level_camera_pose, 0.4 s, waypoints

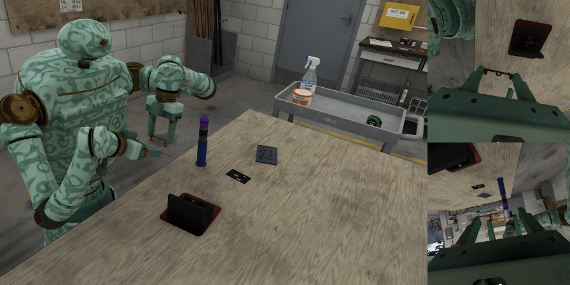R -161 526 840, 47 48 74, -84 -1 54, 81. L -127 514 894, -12 98 -17, 85 1 -53, 64. Base. Camera 784, 4 50 86, 100 -9 0
R460631460547548574416499554081 L468628473488598483585501447064 B500500500

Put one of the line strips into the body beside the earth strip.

R460632460547548574416499554081 L468628473489598483585500447061 B501448499
